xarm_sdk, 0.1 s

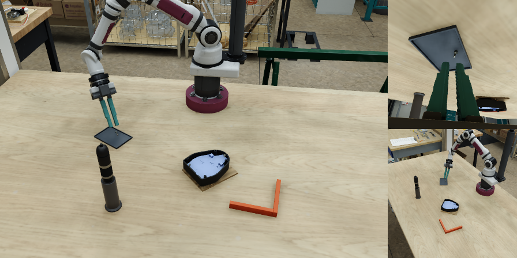R 252 -303 46, 45 35 -82, -61 79 0, 10. Camera 1242 121 795, -79 -11 -60, -14 99 0
arm.set_servo_cartesian([252.1, -303.0, 45.6, 179.9, 34.7, -142.6])
arm.set_gripper_position(105)

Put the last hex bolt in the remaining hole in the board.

arm.set_servo_cartesian([253.4, -301.8, 45.8, 178.4, 32.5, -143.4])
arm.set_gripper_position(137)
